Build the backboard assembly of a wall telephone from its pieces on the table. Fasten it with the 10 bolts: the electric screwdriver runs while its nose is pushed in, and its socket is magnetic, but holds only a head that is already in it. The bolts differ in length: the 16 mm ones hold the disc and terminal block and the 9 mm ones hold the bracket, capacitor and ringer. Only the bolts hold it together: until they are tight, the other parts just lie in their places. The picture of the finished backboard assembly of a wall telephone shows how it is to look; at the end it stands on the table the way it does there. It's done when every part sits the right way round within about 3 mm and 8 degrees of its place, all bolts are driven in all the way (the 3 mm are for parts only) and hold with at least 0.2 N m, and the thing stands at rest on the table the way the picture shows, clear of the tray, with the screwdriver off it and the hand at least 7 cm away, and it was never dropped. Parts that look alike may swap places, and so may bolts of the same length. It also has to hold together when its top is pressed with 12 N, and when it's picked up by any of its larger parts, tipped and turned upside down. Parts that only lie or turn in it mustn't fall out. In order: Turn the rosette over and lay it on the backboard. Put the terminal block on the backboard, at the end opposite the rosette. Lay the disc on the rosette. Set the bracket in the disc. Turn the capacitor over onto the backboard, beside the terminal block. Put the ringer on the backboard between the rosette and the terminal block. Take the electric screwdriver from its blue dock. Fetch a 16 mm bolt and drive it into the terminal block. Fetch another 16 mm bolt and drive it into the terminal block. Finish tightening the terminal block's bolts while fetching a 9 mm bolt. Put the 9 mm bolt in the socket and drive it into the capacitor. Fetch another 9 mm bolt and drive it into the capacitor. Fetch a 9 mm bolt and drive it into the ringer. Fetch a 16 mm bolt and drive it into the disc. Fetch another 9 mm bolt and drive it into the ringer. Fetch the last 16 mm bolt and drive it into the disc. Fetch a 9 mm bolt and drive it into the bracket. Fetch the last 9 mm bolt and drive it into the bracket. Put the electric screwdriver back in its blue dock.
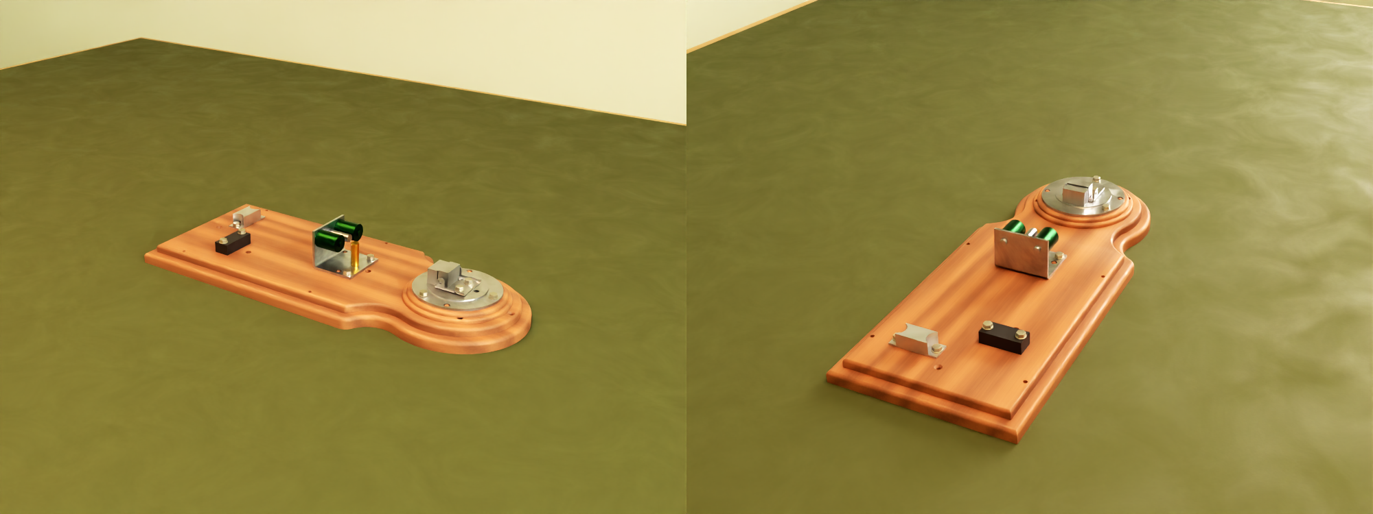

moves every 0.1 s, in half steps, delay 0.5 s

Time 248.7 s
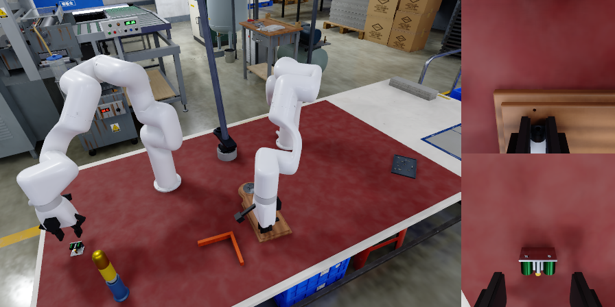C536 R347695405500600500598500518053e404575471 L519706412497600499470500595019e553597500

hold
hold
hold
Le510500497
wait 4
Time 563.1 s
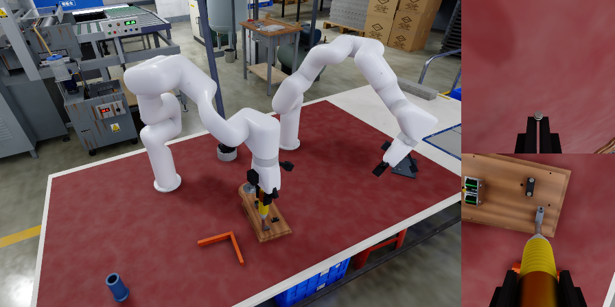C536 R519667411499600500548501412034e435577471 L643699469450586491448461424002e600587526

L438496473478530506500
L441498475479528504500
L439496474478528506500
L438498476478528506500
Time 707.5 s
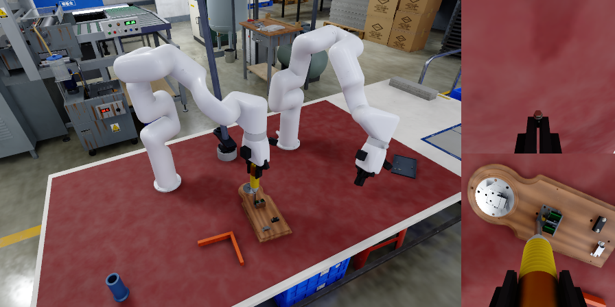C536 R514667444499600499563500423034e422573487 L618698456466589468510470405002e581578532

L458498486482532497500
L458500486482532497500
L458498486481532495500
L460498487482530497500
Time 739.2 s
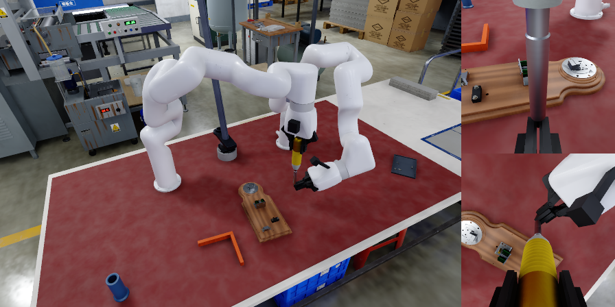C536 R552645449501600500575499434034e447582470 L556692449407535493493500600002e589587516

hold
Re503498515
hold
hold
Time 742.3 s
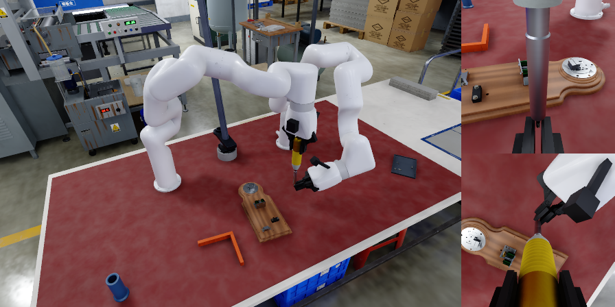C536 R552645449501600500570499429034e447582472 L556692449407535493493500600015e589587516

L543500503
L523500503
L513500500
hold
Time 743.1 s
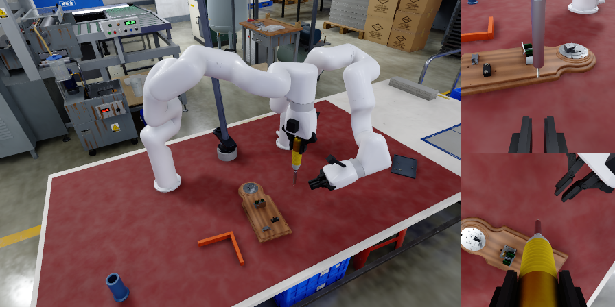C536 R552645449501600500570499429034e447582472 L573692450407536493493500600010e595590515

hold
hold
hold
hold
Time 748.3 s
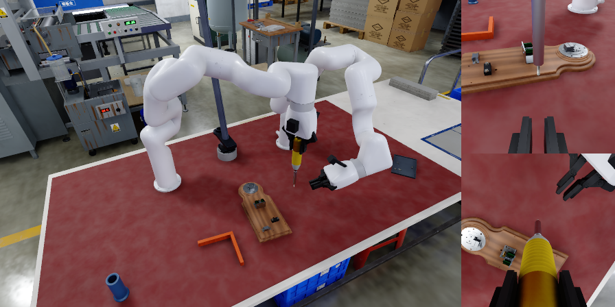C536 R552645449501600500570499429034e447582472 L573692450407535493493500600010e596590516

R423508542499500502500 L563504526567462488500
R416510544 L568502527570456488500
R415510546 L563502526568454487500
R415508546 L562500524567454488500
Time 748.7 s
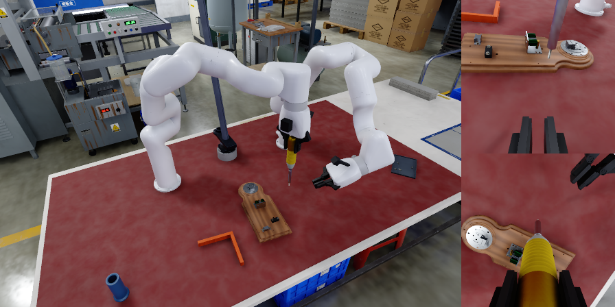C536 R544646453501600500570499429034e439577477 L579693453410542491479475595010e595588518

R416506547 L565500527564452489500
R426508541500500503500 L568504527561448489500
R442510534 L569506525558444489500
R463518522 L566508525557444491500
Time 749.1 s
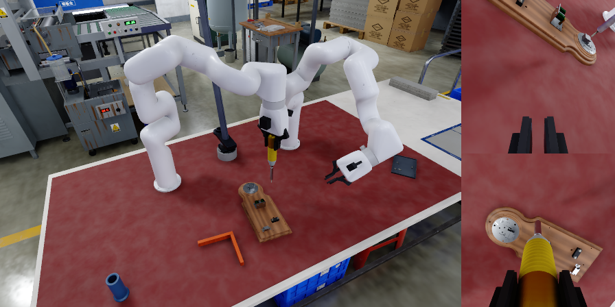C536 R527648462501600499570499429034e423573488 L593693459417555488450438560010e592585522

R483526512 L565506524556442490500
R494532505 L565506524553440490500
R500530500 L566504525550438490500
R503524500 L568506527550434490500
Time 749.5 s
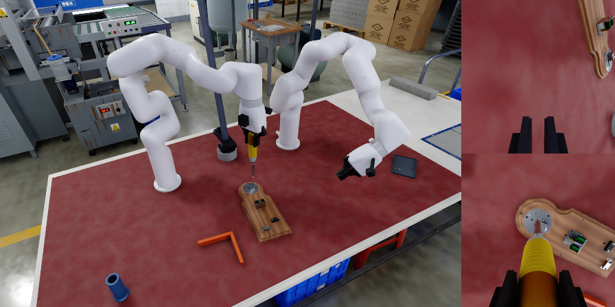C536 R511651471500600499570499429034e408574499 L608694464427567486432427503010e591583525

L565504524547434491500
L562506527543432493500
L564504528540430490500
L561504529537430491500
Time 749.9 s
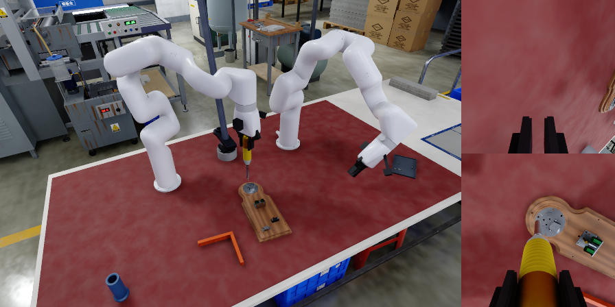C536 R508657473500600499570500429034e407574499 L622695470439578485440442445010e590582527

L562504524536426492500
L565504527533424493500
L563502526530424493500
L563500526526422492500
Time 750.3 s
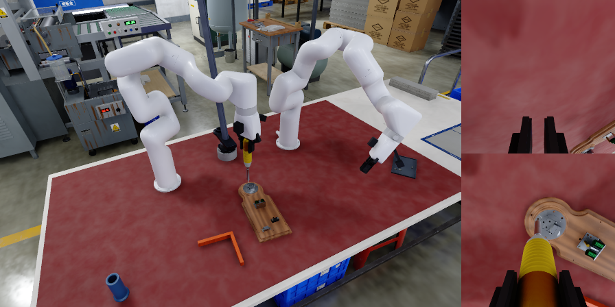C536 R509659473500600499570500429034e407574499 L636696476452586484478470407010e590581528

L568500527523420493500
L566502525520422493500
L566504525518422493500e501508483
L563504526515422494500
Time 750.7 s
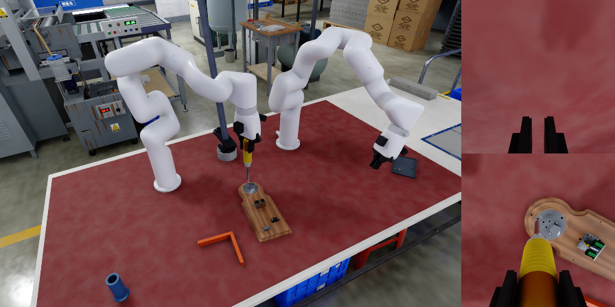C536 R509659473500600499570500429034e407574499 L650697482466592483531494405010e590581528

L568502527512418494500
L567500524508418493500
L563502526506420492500
L558506526505428494500
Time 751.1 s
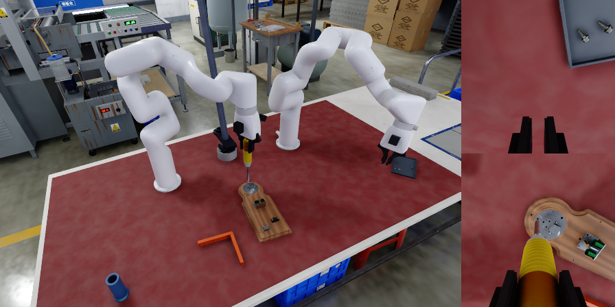C536 R509659473500600499570500429034e407574499 L665697487481597482579504439010e590582526

L550512523502440494500
L536520515501458496500
L518526506501480498500
L503526502501492498500
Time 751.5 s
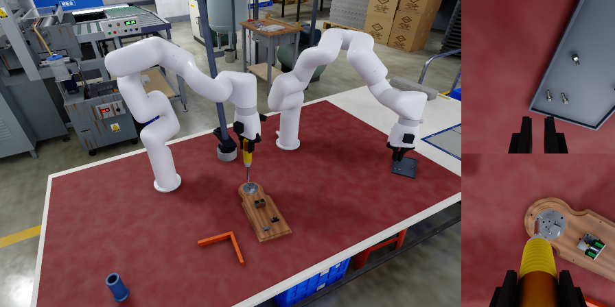C536 R509659473500600499570500429034e407574499 L679698493497598482600503497010e591585522

L500514500
hold
hold
hold
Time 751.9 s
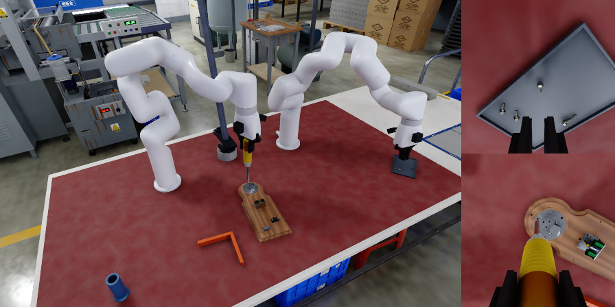C536 R509659473500600499570500429034e407574499 L687701497505599484595500530010e594588517

hold
hold
hold
hold
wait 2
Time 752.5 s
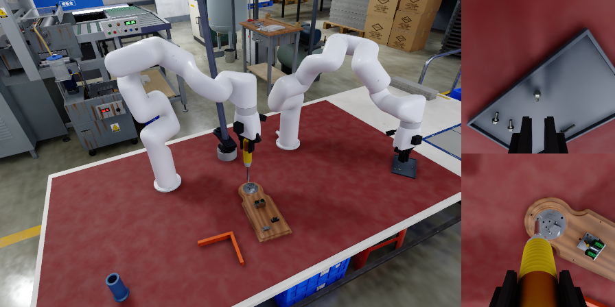C536 R509659473500600499570500429034e407574499 L687703497506599484595500531010e595589517

hold
hold
hold
hold
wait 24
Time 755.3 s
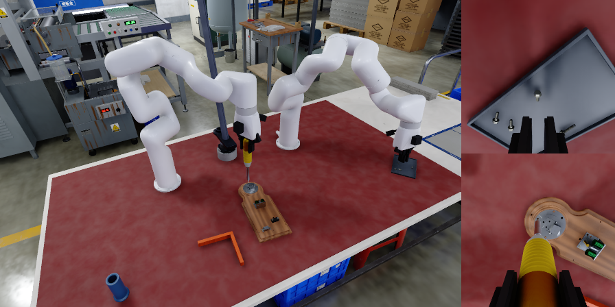C536 R509659473500600499570500429034e407574499 L687703497506599484595500531010e595589517

hold
hold
hold
hold
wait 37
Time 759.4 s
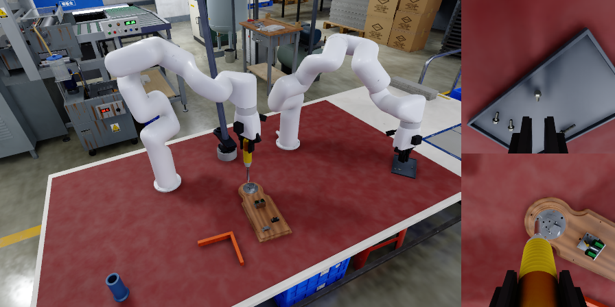C536 R509659473500600499570500429034e407574499 L687703497506599484595500531010e595589517

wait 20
R500500500 L500506500
R500502500 L499516502500502500500
R500504500 L499520502
R500504500 L499518502
L500516500
R500500500 L500512500
R500500500 L500508500
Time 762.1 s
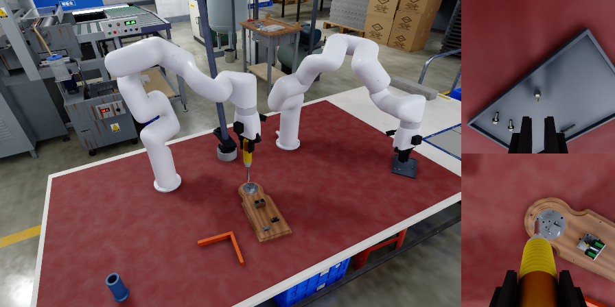C536 R509659473500600499570500429034e407574499 L687704497506599484595500531010e595590516

hold
hold
hold
hold
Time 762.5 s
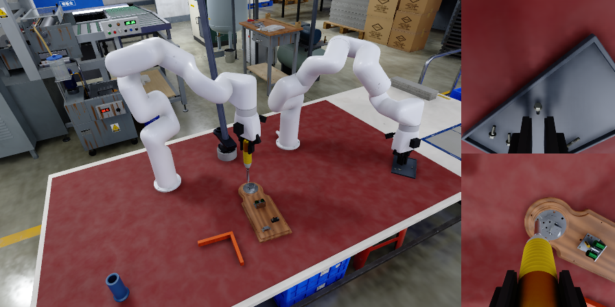C536 R509660473500600499570500429034e408574499 L687708497505599484595500530010e597591515

hold
hold
hold
hold
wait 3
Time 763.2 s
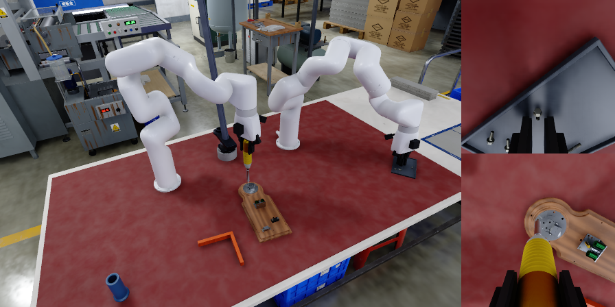C536 R509661473500600499570500429034e408574499 L687709497506599484595500530010e597591515

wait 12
R502498501499500502500
hold
R502498501
hold
R502502501
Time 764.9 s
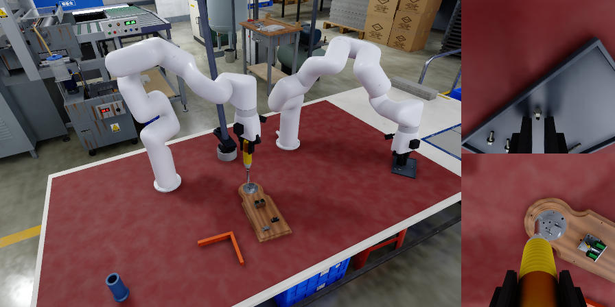C536 R509660473500600499570500429034e408574499 L687709497506599484595500530010e597591515

R502504501
R500504500
R500502500
R500504500
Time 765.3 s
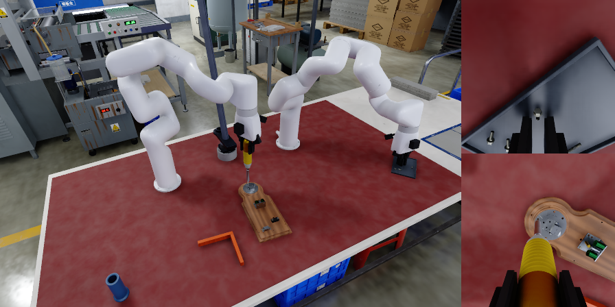C536 R509661473499600499570500429034e408574499 L687709497506599484595500530010e597591515

R499504502 L500502500
R500502500 L500506500
R500502500 L500506500
R500504500
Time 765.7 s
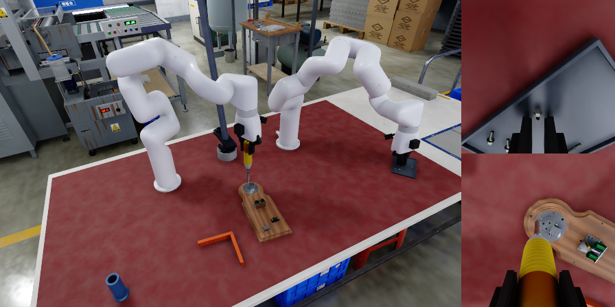C536 R509662473499600499570500429034e409574498 L687709497506599484595500530010e597591515

L500502500500500500490
hold
hold
hold
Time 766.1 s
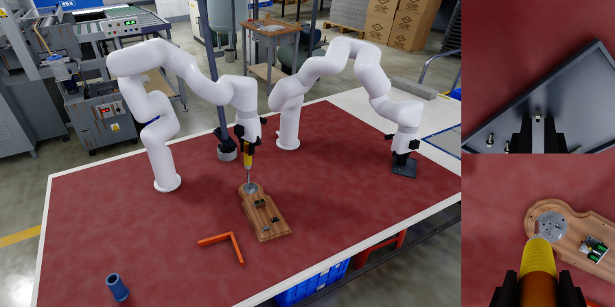C536 R509663473499600499570500429034e409574498 L687709497505599484595500530010e597592515

hold
hold
hold
hold
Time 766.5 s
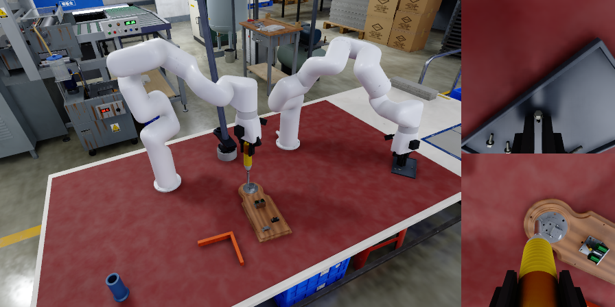C536 R509663473499600499570500429034e409574498 L687709497505599484595500530002e597592515

L500496500
L500484500
L500476500
L500476500
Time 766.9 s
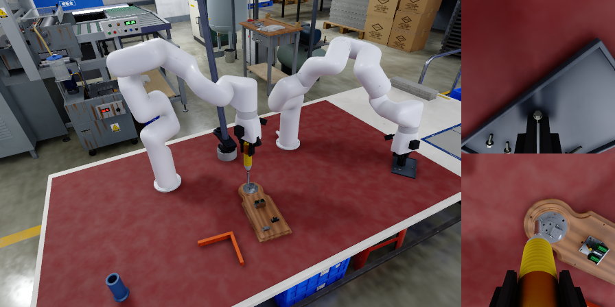C536 R509663473499600499570500429034e409574498 L687709497505599484595500530002e597592515

L500486500
L503492500
hold
hold
hold
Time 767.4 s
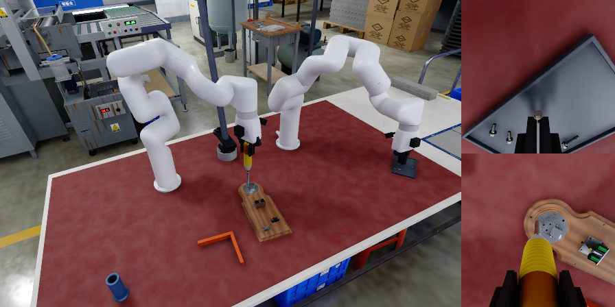C536 R509663473499600499570500429034e409574498 L687706497506599484595500530002e595590516

Re507506533 Le508492519
hold
L500498503
hold
L500500500
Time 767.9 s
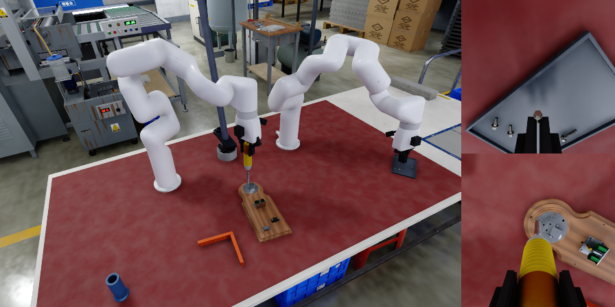C536 R509663473499600499570500429034e409574498 L687705497505599484595500530002e595590516

L500500500
hold
hold
hold
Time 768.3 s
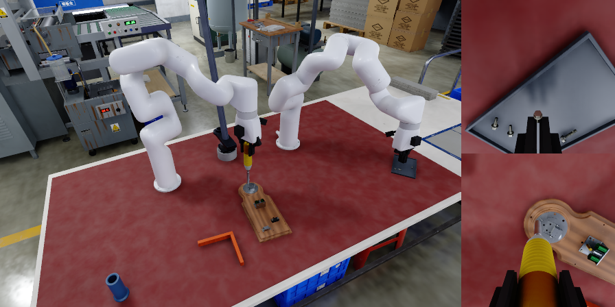C536 R509663473499600499570500429034e410575502 L687705497505599484595500530002e596588519

hold
hold
hold
hold
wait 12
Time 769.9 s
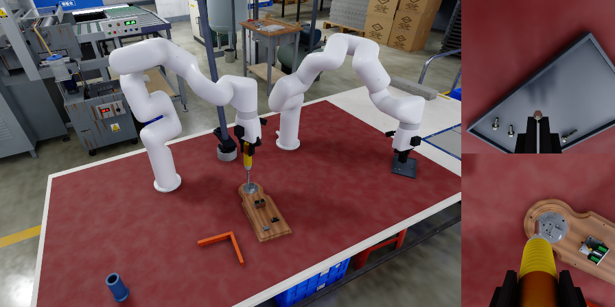C536 R509663473499600499570500429034e410575502 L687705497505599484595500530002e596589519

hold
hold
hold
hold
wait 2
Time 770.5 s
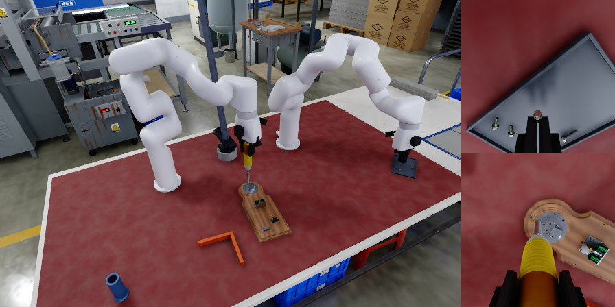C536 R509663473499600499570500429034e410575502 L687705497505599484595500530002e596589519

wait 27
L500498500
R500502500 L498488499500502500500
R500506500 L495476496500506500500
R500510500 L483478489498516499500
R498512499 L469490484497526500500
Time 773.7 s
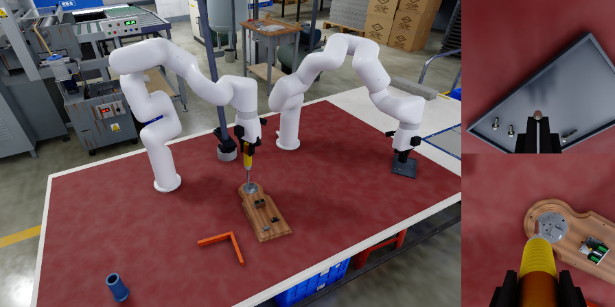C536 R509663473499600499570500429034e410575502 L687705497505599484595500530002e596589519

R497512500 L459498481499532502500
L457496477500536500500
R497510500 L457498477498538499500
L457500477497538500500
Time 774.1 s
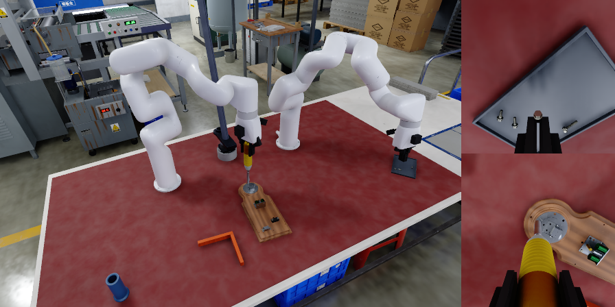C536 R509664473499600499570500429034e410574502 L685701496505598483597499524002e594586521

L457498480497536500500
L456496479497538500500
R499510502 L457500480497536500500
L459498478497536500500
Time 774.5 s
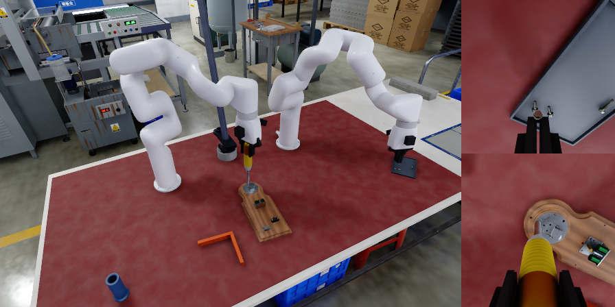C536 R509664473499600499570500429034e410574502 L676700491500598481600499498002e591583524

L456498479496536499500
R498510499 L456498479496536499500
L456500482496538499500
R497510500 L457498480494538498500
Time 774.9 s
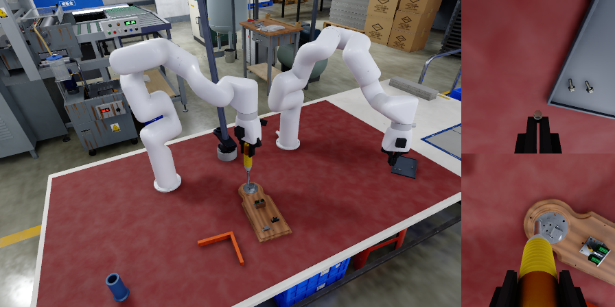C536 R509664473499600499570500429034e411574502 L667700487495598480595499470002e588581527

L456498482494536498500
L455498480494536501500
L456498482493536500500
L458498483493536500500
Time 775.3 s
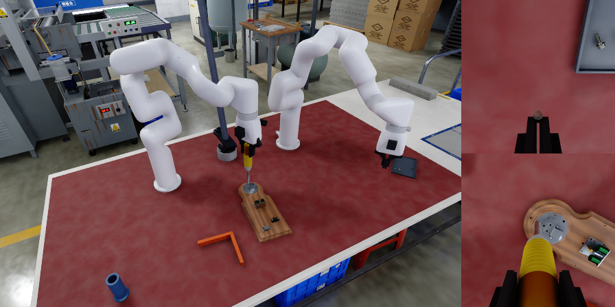C536 R509664473499600499570500429034e411574502 L657700482490597479583497445002e586579530

R497510500 L458498483494536498500
L458498483491534498500
L458498483491534498500
L457498484491536498500
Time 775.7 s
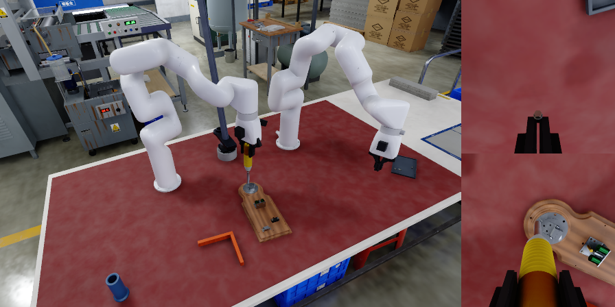C536 R509665473499600499570500429034e411574502 L648699478485596478565493424002e583578533

R499510502 L455498483490536497500
L455500486491536498500
R497510500 L454498485491536498500
L456496482488536499500
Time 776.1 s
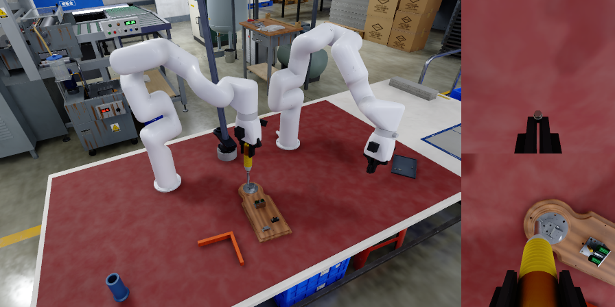C536 R509665473499600499570500429034e411574502 L638699475480595477542487410002e581577535

L455500486488534499500
L454498488487534497500
R499510502 L457496484487534497500
L455498486488534499500
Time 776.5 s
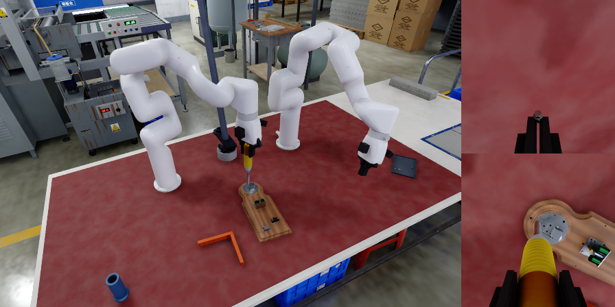C536 R509665473499600499570500429034e411574502 L628698471476594476516480403002e579576537

L454500488487534497500
R497510500 L457498487487534497500
L455498486487534497500
L454498488485534496500
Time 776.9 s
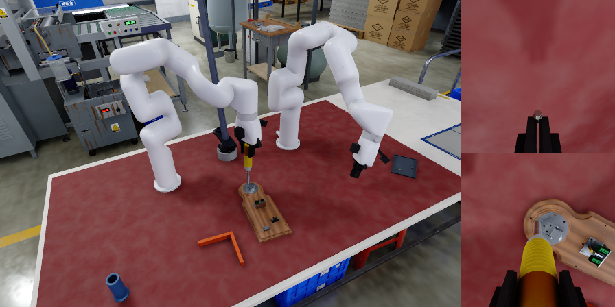C536 R509665473499600499570500429034e411574502 L619698468471592474490470405002e577575539

L454498488485534496500
R497510500 L454498488485534496500
L454498488485532496500
L454498490484532498500
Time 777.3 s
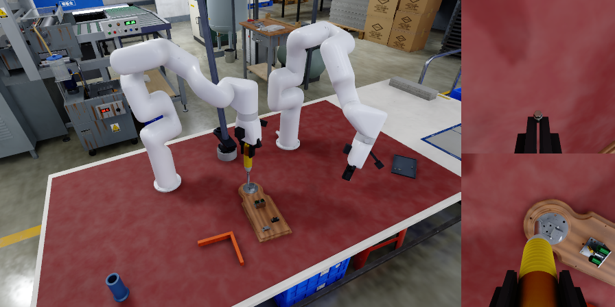C536 R509665473499600499570500429034e411574502 L609698465466590474465462414002e576575540

L456496489484532498500
R499510502 L454498490484532498500
L453498489482534497500
R497510500 L454498490482532497500
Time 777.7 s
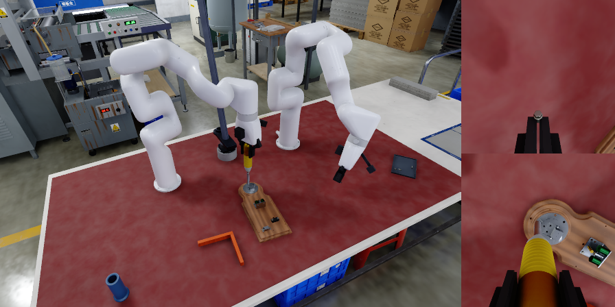C536 R509665473499600499570500429034e411574502 L599697462462588473444455431002e574574541

L454498490482532497500
L453498492481532495500
L456498492481530495500
L453498492480532497500
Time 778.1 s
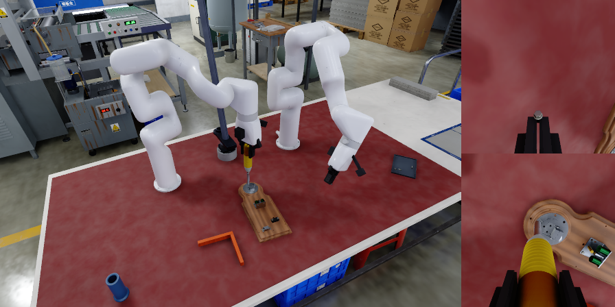C536 R509666473499600499570500429034e411574502 L589697460457586472428449453002e573574542

L452498491480532497500
L453498492481530495500
L455498493481530495500
L452498494480530497500
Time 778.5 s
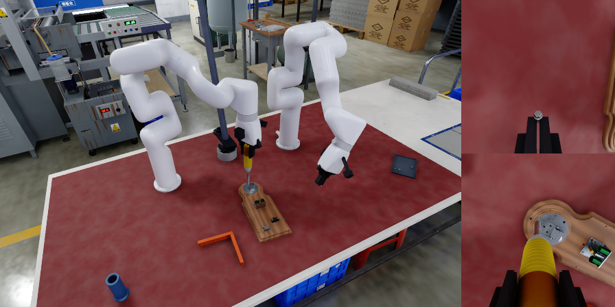C536 R509666473499600499570500429034e411574502 L579696458453583471418447479002e571574542

L455498493480528497500
L454498495478530496500
L455498493478530496500
L454498495478528496500
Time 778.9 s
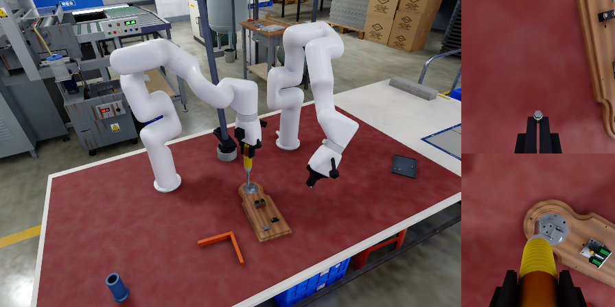C536 R509666473499600499571500430034e411574502 L568696456448581471415448508002e570574542

L451498495478528496500
L455498496478528496500
L452498494476530495500
L454498495476528495500
